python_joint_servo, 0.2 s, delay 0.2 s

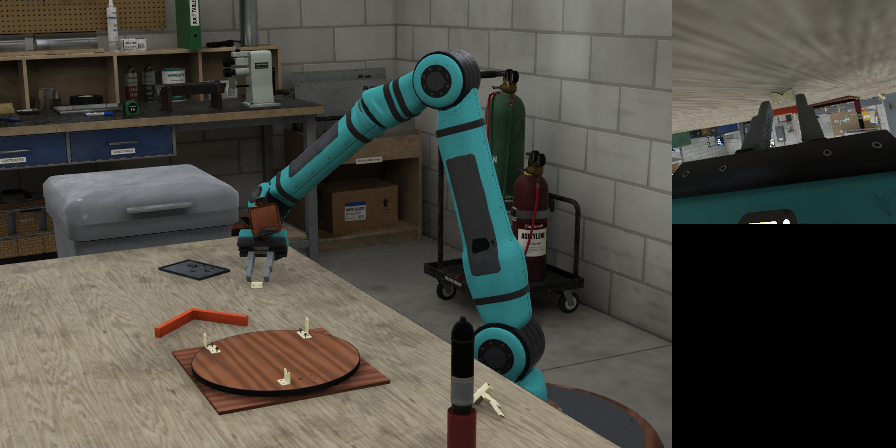R joints 52 9 119 51 85 -134, 515 -316 23, 41 72 -56, -87 50 0, 29. Camera 1221 1724 644, -39 -89 -23, -91 41 -2
arm.servo_j([0.916, 0.164, 2.084, 0.882, 1.476, -2.332])
arm.gripper.move(0.029)

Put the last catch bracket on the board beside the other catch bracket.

arm.servo_j([0.905, 0.164, 2.096, 0.890, 1.461, -2.336])
arm.gripper.move(0.028)
